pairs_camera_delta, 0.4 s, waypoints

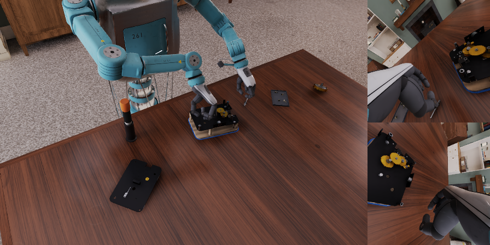R 65 -14 1118, -31 89 33, 93 36 -12, 7, tips 18 31 107, 18 62 108, 7 44 74. L 279 -122 1329, -1 72 69, -62 -55 57, 5, tips 18 -32 107, 18 -61 108, 6 -43 74. Base. Camera 1698, 0 -70 -72

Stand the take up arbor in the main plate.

R: position x=+0 y=+0 z=+0 grip=+1 thumb thumb_x=+0 thumb_y=+0 thumb_z=+0 index index_x=+0 index_y=+0 index_z=+0 middle middle_x=+0 middle_y=+0 middle_z=+0 | L: position x=+29 y=-18 z=+37 rotation rx=+2.2 ry=-18.7 rz=-18.7 grip=+1 thumb thumb_x=+0 thumb_y=+0 thumb_z=+0 index index_x=+0 index_y=+0 index_z=+1 middle middle_x=+0 middle_y=+0 middle_z=-1 | base forward=+0 left=+0 turn_left=+0.0
